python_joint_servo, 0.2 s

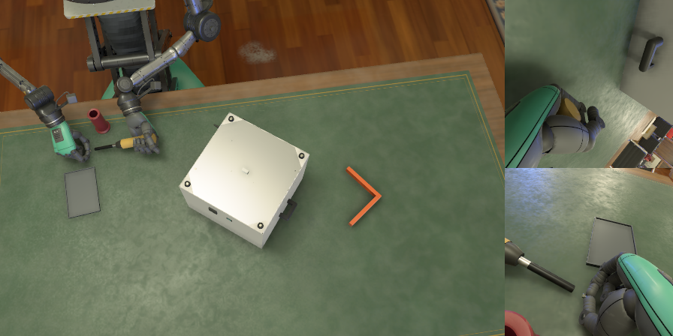R joints 17 46 -39 114 25 -49 62, 469 -125 -4, 3 41 -91, 100 -7 0, 0, tips 18 41 105, 19 54 107, 7 44 66, -10 42 58, -21 41 53. L joints 21 17 -52 102 140 72 52, 544 76 77, 99 0 17, -16 -35 93, 0, tips 36 -63 103, 20 -36 70, 5 -34 70, -9 -33 63, -22 -32 59. Torso joints 243. Base. Camera 1094 311 1296, -36 5 -93, 14 99 0
right.servo_j([0.301, 0.811, -0.675, 1.983, 0.431, -0.855, 1.087])
right.gripper.move(0.000)
right.move_thumb(0.018, 0.041, 0.105)
right.move_index(0.019, 0.054, 0.107)
right.move_middle(0.007, 0.044, 0.066)
right.move_ring(-0.010, 0.042, 0.058)
right.move_little(-0.021, 0.041, 0.053)
left.servo_j([0.367, 0.294, -0.914, 1.772, 2.443, 1.263, 0.900])
left.gripper.move(0.000)
left.move_thumb(0.036, -0.063, 0.103)
left.move_index(0.020, -0.036, 0.070)
left.move_middle(0.005, -0.034, 0.070)
left.move_ring(-0.009, -0.033, 0.063)
left.move_little(-0.022, -0.032, 0.059)
torso.move(0.243)
base.move(0.000, 0.000, 0.000)

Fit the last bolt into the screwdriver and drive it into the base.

right.move_thumb(0.018, 0.042, 0.105)
right.move_index(0.019, 0.052, 0.106)
right.move_little(-0.021, 0.040, 0.053)
left.servo_j([0.366, 0.285, -0.915, 1.764, 2.443, 1.262, 0.903])
left.move_thumb(0.035, -0.065, 0.102)
left.move_index(0.021, -0.044, 0.055)
left.move_middle(0.005, -0.045, 0.060)
left.move_ring(-0.010, -0.042, 0.056)
left.move_little(-0.021, -0.039, 0.049)
